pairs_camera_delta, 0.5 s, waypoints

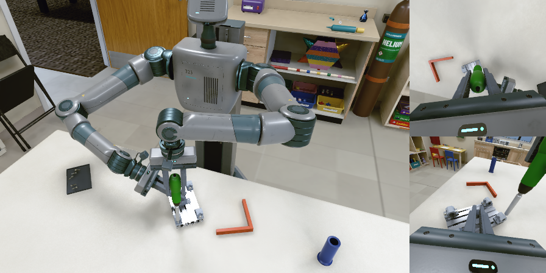R -86 221 1047, 86 50 13, -24 60 -76, 10. L -92 172 885, -1 78 63, -100 5 -8, 36. Base. Camera 889, 1 -78 -63

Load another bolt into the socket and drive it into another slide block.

R: position x=+0 y=+3 z=+3 rotation rx=+0.4 ry=-0.4 rz=+0.4 grip=+1 | L: position x=+0 y=-3 z=-3 rotation rx=+0.2 ry=+0.1 rz=-0.1 grip=-10 | base forward=+0 left=+0 turn_left=+0.0
